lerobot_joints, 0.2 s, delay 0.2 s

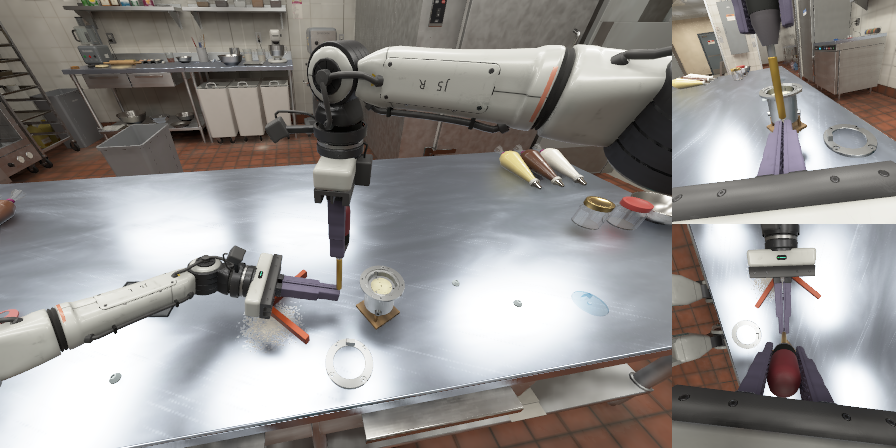R joints 111 7 -100 71 -68 91 -18, 498 -6 204, 0 0 -100, 98 -18 0, 36. L joints 58 39 -82 77 -22 50 -103, 498 5 62, 0 -98 -21, -100 0 0, 2. Torso joints 281. Base. Head 0 37. Camera 157 0 503, 79 0 -61, 0 -100 0
{"right_j1.pos": 110.8, "right_j2.pos": 7.3, "right_j3.pos": -99.7, "right_j4.pos": 71.0, "right_j5.pos": -68.3, "right_j6.pos": 90.7, "right_j7.pos": -17.9, "right_grip.pos": 28, "left_j1.pos": 58.2, "left_j2.pos": 39.3, "left_j3.pos": -82.3, "left_j4.pos": 76.5, "left_j5.pos": -21.8, "left_j6.pos": 49.8, "left_j7.pos": -103.0, "left_grip.pos": 1, "t1.pos": 280.8, "forward.pos": 0.0, "left.pos": 0.0, "turn_left.pos": 0.0, "pan.pos": 0.0, "tilt.pos": 37.4}

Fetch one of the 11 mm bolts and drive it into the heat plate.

{"right_j1.pos": 110.5, "right_j2.pos": 6.9, "right_j3.pos": -99.5, "right_j4.pos": 70.5, "right_j5.pos": -68.6, "right_j6.pos": 90.8, "right_j7.pos": -20.2, "right_grip.pos": 20, "left_j1.pos": 58.1, "left_j2.pos": 39.3, "left_j3.pos": -82.2, "left_j4.pos": 76.6, "left_j5.pos": -21.7, "left_j6.pos": 49.8, "left_j7.pos": -103.1, "left_grip.pos": 0, "t1.pos": 280.9, "forward.pos": 0.0, "left.pos": 0.0, "turn_left.pos": 0.0, "pan.pos": 0.0, "tilt.pos": 37.4}
